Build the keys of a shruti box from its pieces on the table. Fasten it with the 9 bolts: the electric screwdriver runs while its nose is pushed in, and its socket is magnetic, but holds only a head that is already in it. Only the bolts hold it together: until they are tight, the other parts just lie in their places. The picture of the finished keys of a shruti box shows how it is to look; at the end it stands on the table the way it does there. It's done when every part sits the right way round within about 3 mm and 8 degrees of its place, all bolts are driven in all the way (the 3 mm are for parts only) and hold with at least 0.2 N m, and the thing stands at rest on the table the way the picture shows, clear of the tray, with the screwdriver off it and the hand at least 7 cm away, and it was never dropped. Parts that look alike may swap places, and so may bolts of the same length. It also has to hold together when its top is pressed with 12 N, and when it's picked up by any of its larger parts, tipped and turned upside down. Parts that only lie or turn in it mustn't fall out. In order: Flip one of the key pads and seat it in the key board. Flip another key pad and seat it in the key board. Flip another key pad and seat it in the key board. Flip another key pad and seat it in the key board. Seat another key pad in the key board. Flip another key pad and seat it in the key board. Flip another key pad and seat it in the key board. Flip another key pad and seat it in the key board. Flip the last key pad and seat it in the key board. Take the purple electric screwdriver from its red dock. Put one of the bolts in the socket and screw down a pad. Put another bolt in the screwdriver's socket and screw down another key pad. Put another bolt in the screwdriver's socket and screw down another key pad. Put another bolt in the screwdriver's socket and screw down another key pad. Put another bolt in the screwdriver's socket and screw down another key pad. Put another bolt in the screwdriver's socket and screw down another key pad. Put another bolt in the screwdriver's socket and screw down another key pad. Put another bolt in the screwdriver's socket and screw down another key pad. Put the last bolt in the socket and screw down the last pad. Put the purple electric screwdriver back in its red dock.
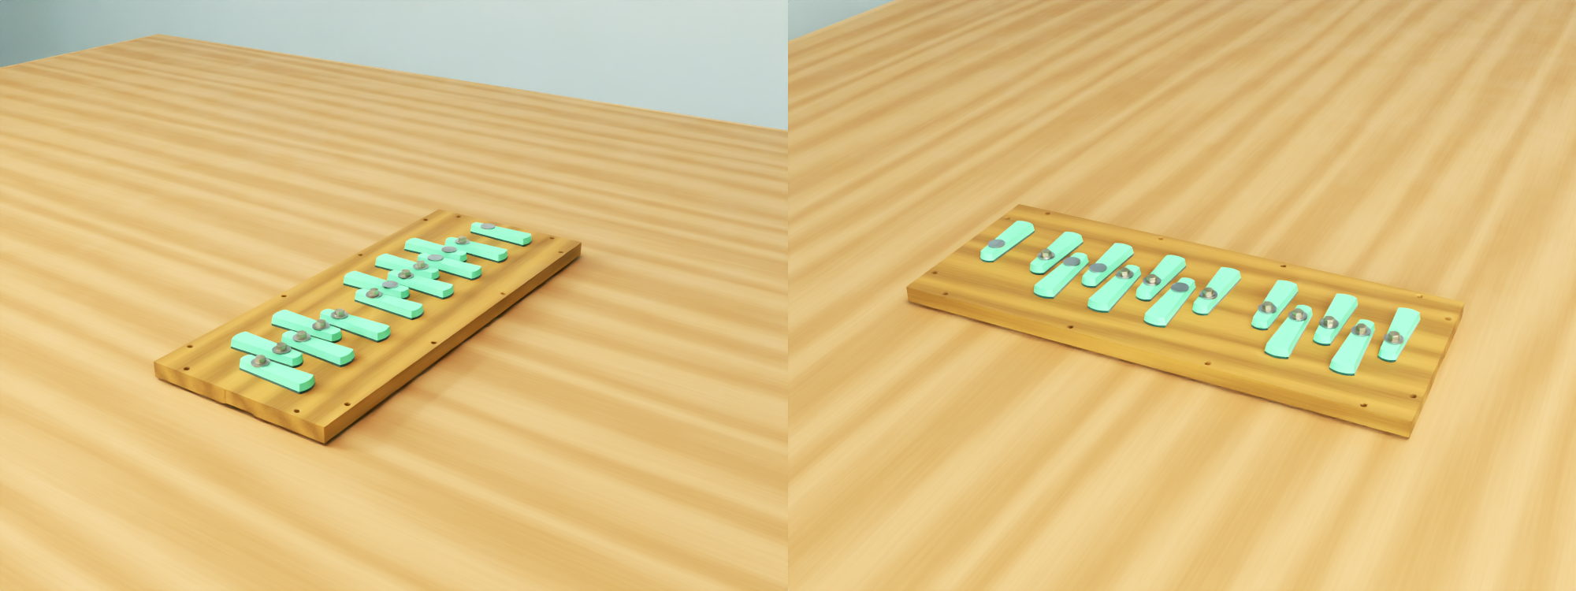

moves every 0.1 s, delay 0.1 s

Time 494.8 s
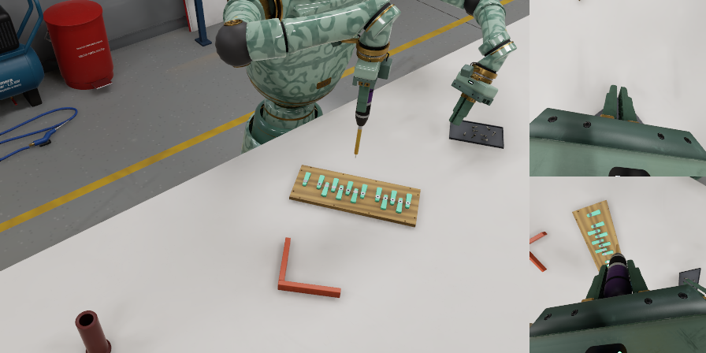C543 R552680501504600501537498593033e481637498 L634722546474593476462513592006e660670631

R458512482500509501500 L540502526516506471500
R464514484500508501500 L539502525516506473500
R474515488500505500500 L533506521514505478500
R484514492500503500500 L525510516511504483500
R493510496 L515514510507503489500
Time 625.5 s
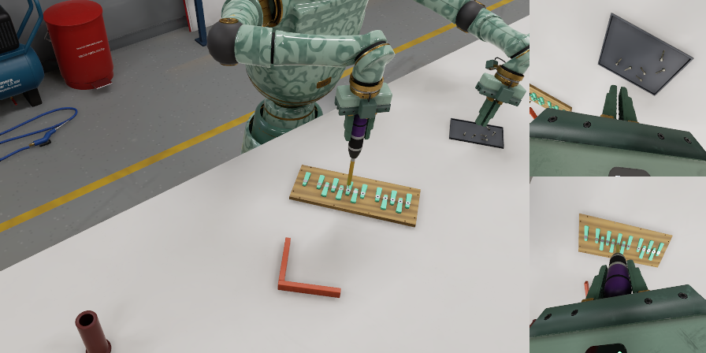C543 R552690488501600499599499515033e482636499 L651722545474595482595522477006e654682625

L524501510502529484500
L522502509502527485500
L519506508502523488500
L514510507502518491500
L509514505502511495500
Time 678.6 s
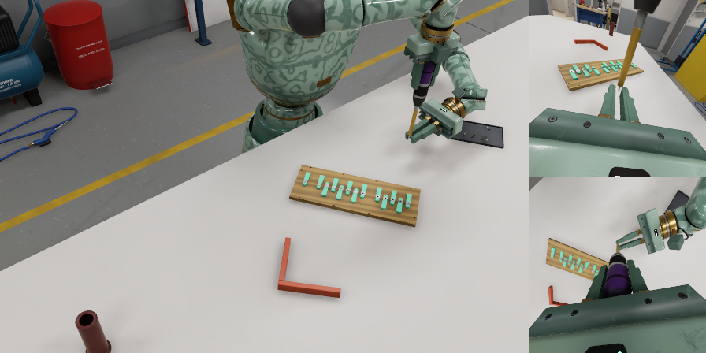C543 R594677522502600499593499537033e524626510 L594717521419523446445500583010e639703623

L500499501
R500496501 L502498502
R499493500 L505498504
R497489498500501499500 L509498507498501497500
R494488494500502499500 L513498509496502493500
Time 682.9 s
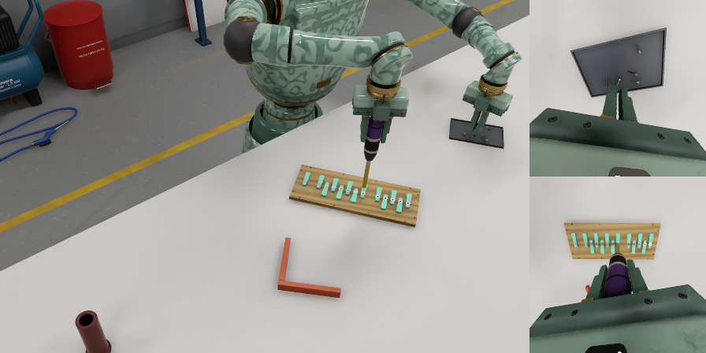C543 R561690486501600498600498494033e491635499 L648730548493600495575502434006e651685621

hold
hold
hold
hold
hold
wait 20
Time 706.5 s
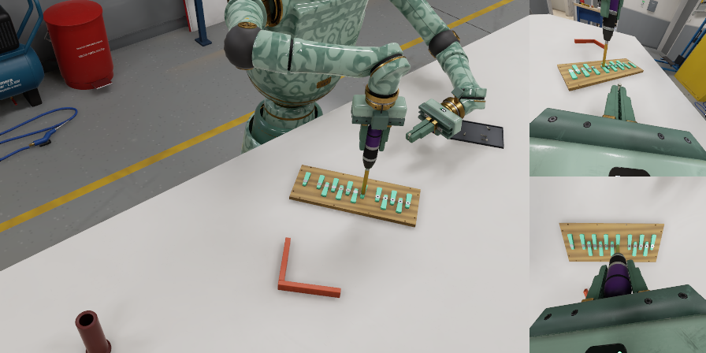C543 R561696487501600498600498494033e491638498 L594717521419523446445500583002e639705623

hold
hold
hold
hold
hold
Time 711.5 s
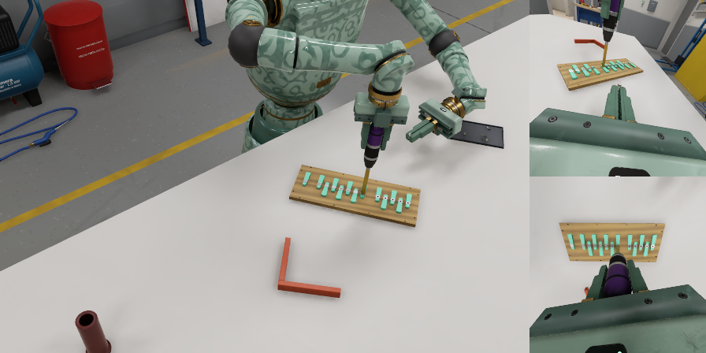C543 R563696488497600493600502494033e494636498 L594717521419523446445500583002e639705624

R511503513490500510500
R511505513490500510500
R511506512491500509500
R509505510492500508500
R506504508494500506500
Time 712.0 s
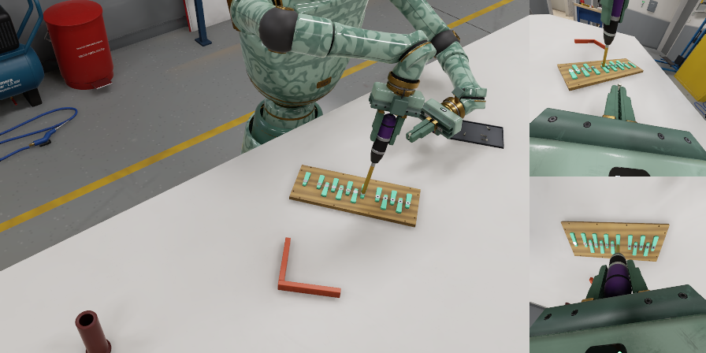C543 R569697495479594474598520492033e514629504 L594717521419523446445500583002e639705624

R503502505497500503500
R501500503499500501500
R501499502
R501497502
R501496502
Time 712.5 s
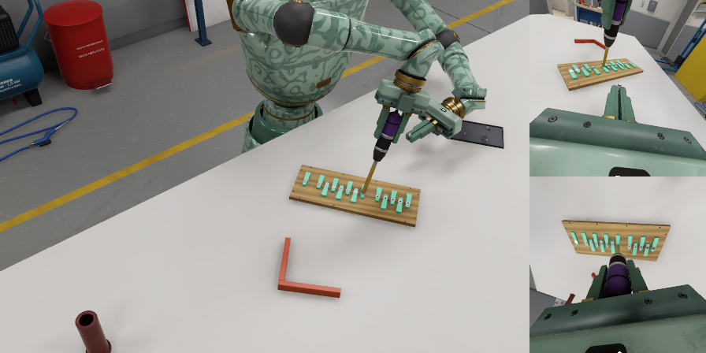C543 R571698497475592469597523491033e517628506 L594717521419523446445500583002e639705624

R500495502
R500494501
R501494501
R501495502
R501495502
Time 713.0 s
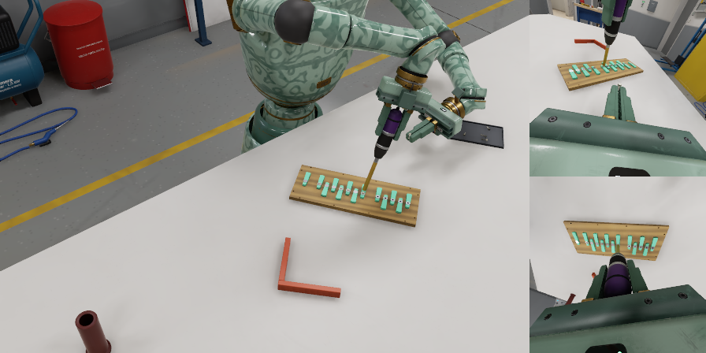C543 R571696497475592470597523491033e517627506 L594717521419523446445500583002e639705624

R501495502
R502494503
R504492506501501499500
R509488510502502497500
R515481517505504494500e502495503
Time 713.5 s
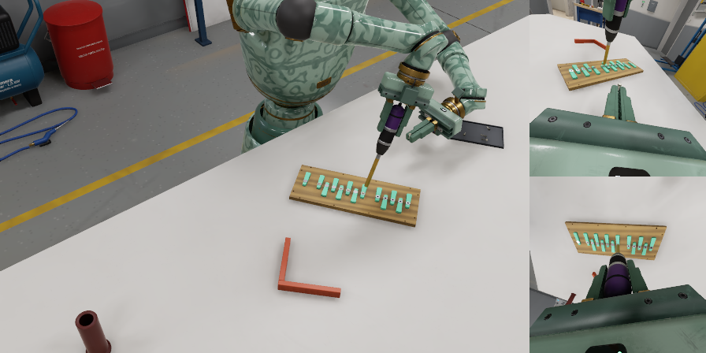C543 R573693499476593471597522490033e518625507 L594717521419523446445500583002e639705624

R521474522507505491500 Le498503499
R524470527508506489500
R526469530509506488500
R528469530510506489500
R526473528510506490500
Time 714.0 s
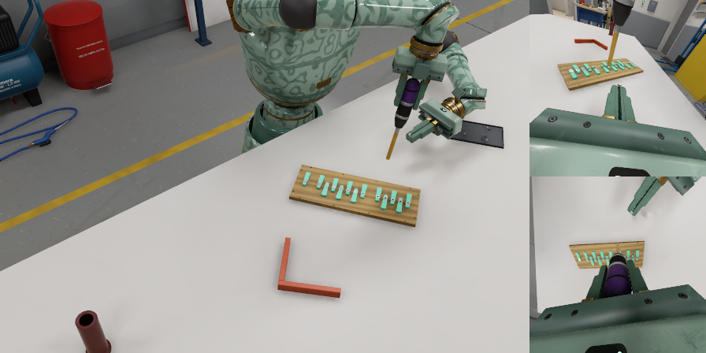C543 R585679512491599487598507483033e521620511 L594717521419523446445500583002e638705624

R521481523508505492500 L499500500
R514489516505503494500
R506496508503502497500
R502500504
hold
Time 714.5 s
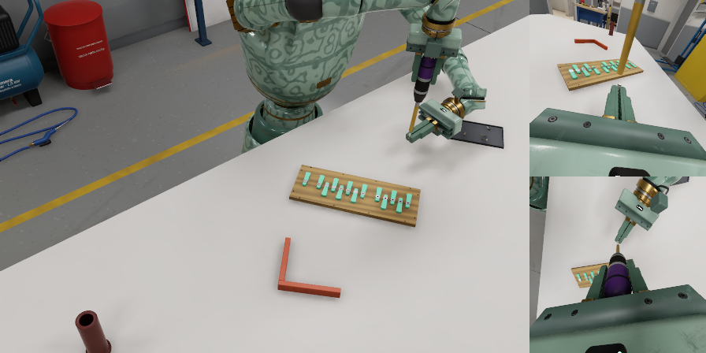C543 R593673521501600498597499476033e523619512 L594717521419523446445500583002e638705623

hold
hold
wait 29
R499499501
R499501502
R500503502
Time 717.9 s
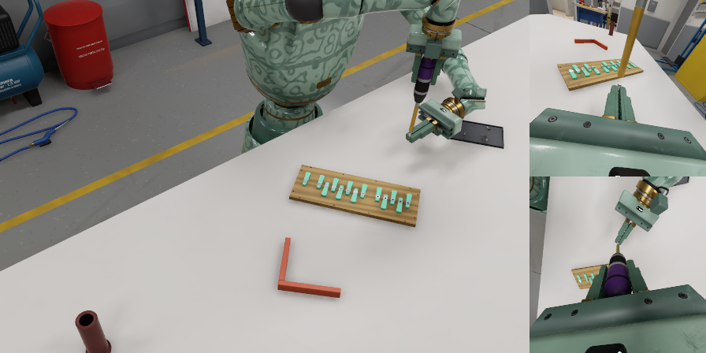C543 R593674522500600498597499477033e523619512 L594717521419523446445500583002e638705623

R501504502
R501505503 L500499501
R500504502
R500502501
hold
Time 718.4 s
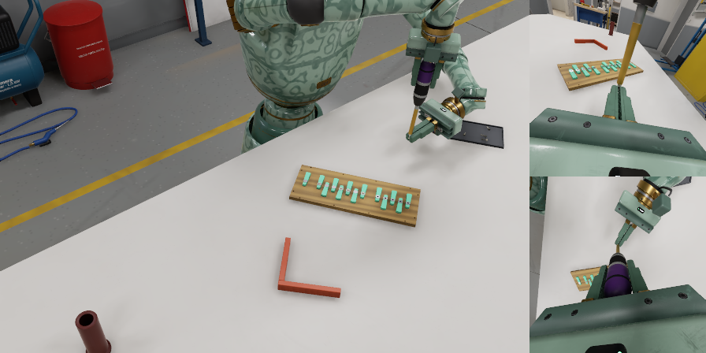C543 R594676522500600498597499476033e523620512 L594717521419523446445500583002e638705624

R499500501
R499500501
R499500501500497500500
R499500501500490500500
R499500501500484500500
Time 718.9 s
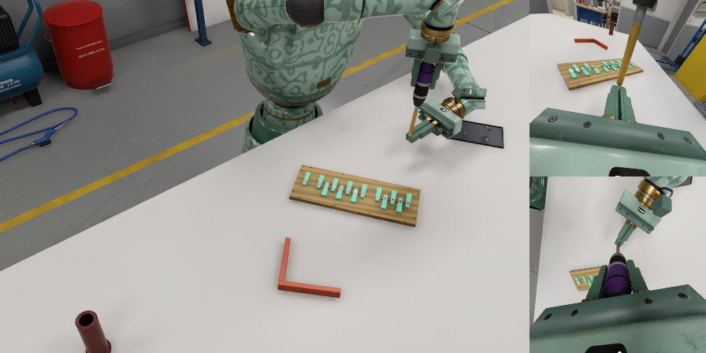C543 R594677522501600498598499480033e523621512 L594717521419524446445500583002e638705624

R499500501500482500500
R499500501500481500500
R499499501500481499500
R498499500501481499500
R498500500500481500500
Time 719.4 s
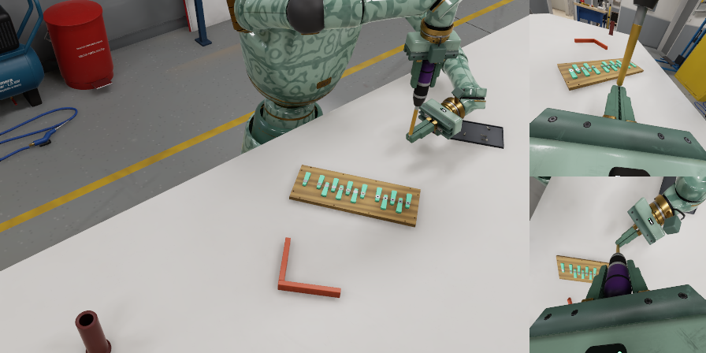C543 R594677522503600499598498517033e523625510 L594717521419524446445500583001e638705624

R499500500500486500500
R500498501500498501500
R500498501500506501500
R500499501
R499500501500502500500
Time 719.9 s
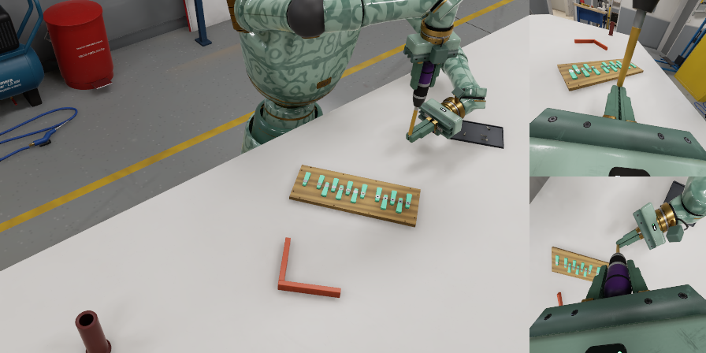C543 R594677522502600499597498524033e523626510 L594717521419523446445500583001e638705624

hold
hold
hold
hold
hold
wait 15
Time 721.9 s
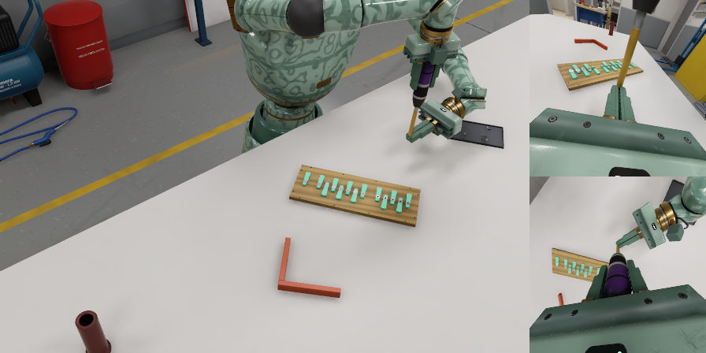C543 R594677522502600499597498523033e523626509 L594717521419523446445500583001e638705624

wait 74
L499499500500500500514
L499499500500500500509
hold
hold
R500497501 L501499501
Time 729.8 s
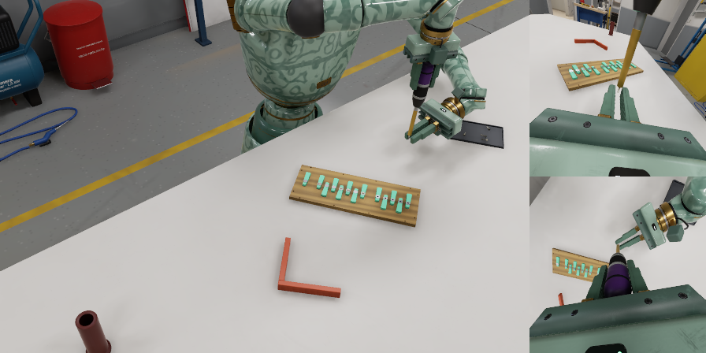C543 R593677522502600499597498523033e523626510 L594717521419523446445500583010e638705623

R500494500 L503499503
R499491499 L507498504499500499500
R498489497500501500500 L512496505497501497500
R495489493500503500500 L517495504493503492500
R490493485499505499500 L521495502489506487500
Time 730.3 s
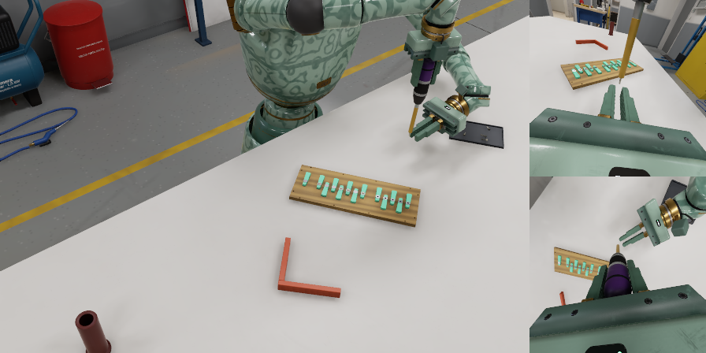C543 R593674520502600499598498521033e522624510 L599716523419525447446507584010e640704625

R484499477499507500500 L522495499485508482503
R480506469500510500500 L522496496481510478500
R478510465500512500500 L523496493479511476495
R476512464500512500500 L524497492479513475500
R475511464500512500500 L524496492479514475500
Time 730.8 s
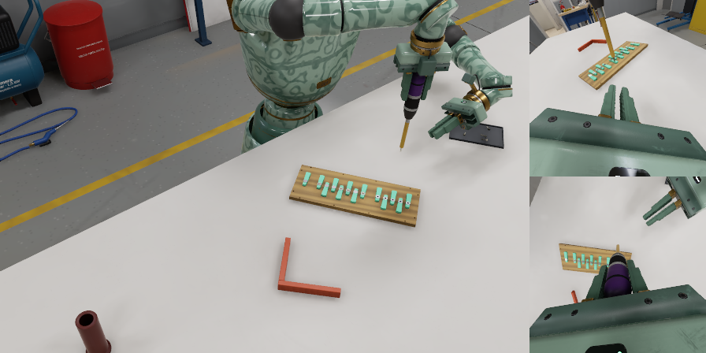C543 R583678504502600498600498503033e511626504 L611714521422539451474552582007e643698619

R475511463500513500500 L524496494479515475500
R476512464500512500500 L523497496480516476500
R478514468500511501500 L522497496481517477500
R483514474500509501500 L521497497481519477500
R489514483499506500500 L521497498482520477500
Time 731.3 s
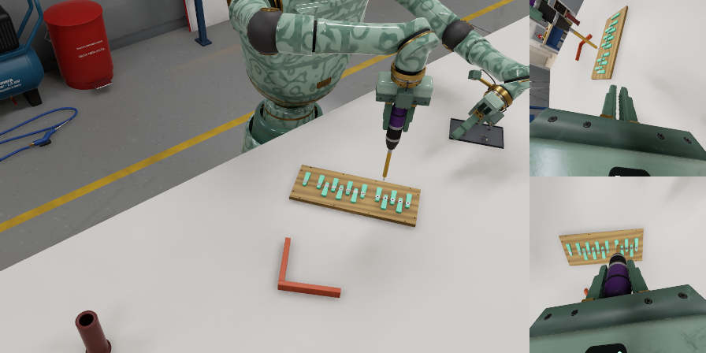C543 R572685486501600499598499482033e502632500 L623713518429555456526579556007e643690611

R494513491499503500500 L520498499482521478500
R497509497 L519499499483521478500
R499504500 L519500501483522479500
L518499502484523479500
L518500504485524480500
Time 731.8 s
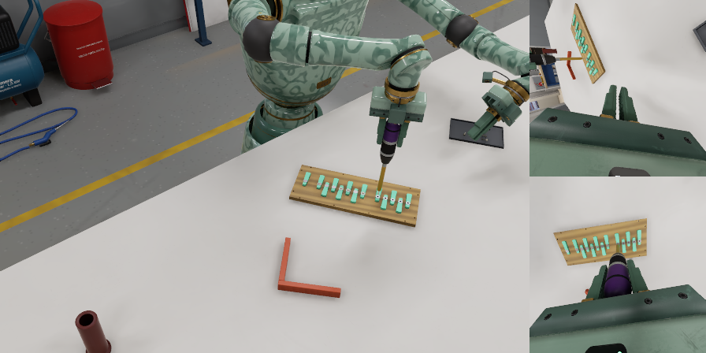C543 R570690484501600498598499480033e500634499 L634713519437569464570570512007e643683604

L517500505485526480500
L516501507486527481500
L515501508487527481500
L513501509488527482500
L512502510489528483500
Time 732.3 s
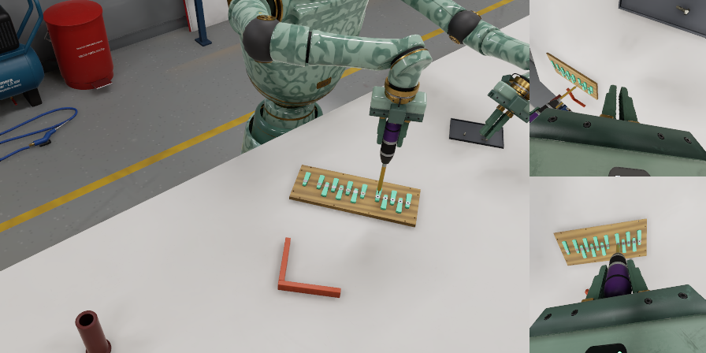C543 R570690484501600498598499480033e500634499 L643714522448581473582539458007e642679602

L512503512489529483500
L511503513490530484500
L510504514492530485500
L508503514492531486500
L507503515493532486500
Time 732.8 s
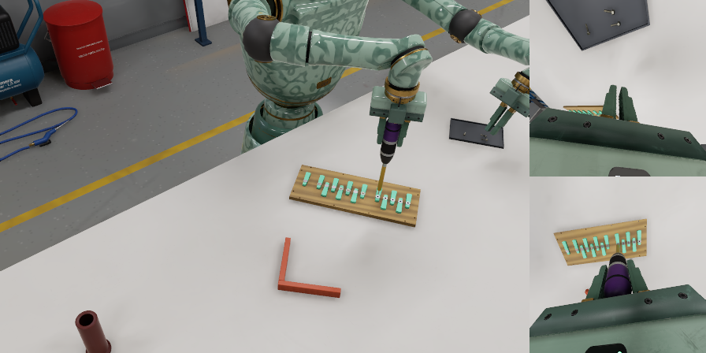C543 R570690484501600498598499480033e501634499 L648716528459590483557510419007e643679603

L507504517494532487500
L507505518495532487500
L506505519496533488500
L505505520498533489500
L504506520499533490500
